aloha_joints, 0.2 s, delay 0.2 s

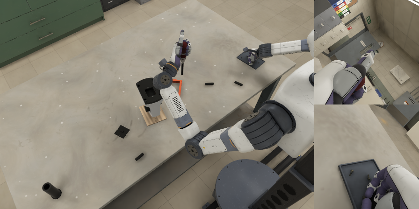R joints 40 61 -72 95 23 -61 101, 533 -405 -4, 6 8 -99, 71 -70 -1, 0, tips 18 39 104, 19 55 105, 7 44 71, -10 40 63, -21 40 56. L joints 28 13 0 101 103 -66 35, 533 84 423, -35 -92 18, -93 32 -16, 0, tips 68 -94 79, 22 -39 77, 5 -36 73, -11 -33 68, -29 -43 73. Torso joints 718. Base. Camera -72 686 1165, 49 -30 -81, -59 -80 -6
[0.482, 0.220, 0.008, 1.765, 1.797, -1.154, 0.617, 0.00, 0.068, -0.094, 0.079, 0.022, -0.039, 0.077, 0.005, -0.036, 0.073, -0.011, -0.033, 0.068, -0.029, -0.043, 0.073, 0.701, 1.071, -1.250, 1.666, 0.407, -1.065, 1.760, 0.00, 0.018, 0.039, 0.104, 0.019, 0.055, 0.105, 0.007, 0.044, 0.071, -0.010, 0.040, 0.063, -0.021, 0.040, 0.056, 0.718, 0.000, 0.000, 0.000]

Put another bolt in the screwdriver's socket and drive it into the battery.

[0.483, 0.222, 0.007, 1.767, 1.795, -1.155, 0.618, 0.00, 0.064, -0.096, 0.080, 0.022, -0.039, 0.072, 0.005, -0.038, 0.067, -0.012, -0.034, 0.064, -0.029, -0.044, 0.072, 0.698, 1.071, -1.249, 1.664, 0.406, -1.062, 1.760, 0.00, 0.018, 0.042, 0.104, 0.019, 0.053, 0.105, 0.007, 0.044, 0.066, -0.009, 0.040, 0.059, -0.021, 0.040, 0.053, 0.718, 0.000, 0.000, 0.000]
